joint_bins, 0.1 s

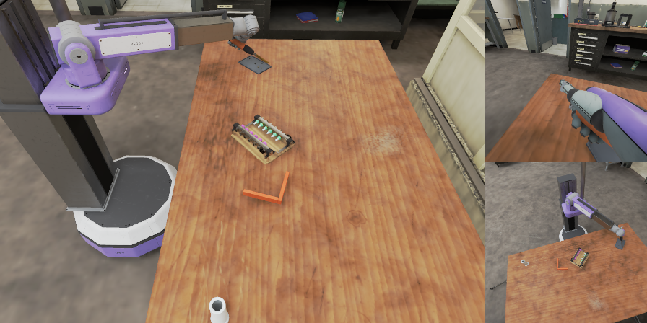R joints -29 82 223 42 -89 -48, 548 439 830, -54 -7 -84, 6 99 -13, 0, tips 66 95 80, 22 32 69, 5 31 69, -11 31 70, -28 37 72. Torso joints 598. Base. Camera 653 -1021 1655, -1 66 -75, 100 2 0

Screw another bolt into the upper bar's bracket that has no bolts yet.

128 127 128 128 129 128 0 128 128 128 128 128 128 128 128 128 128 128 128 128 128 128 128 128 128 128
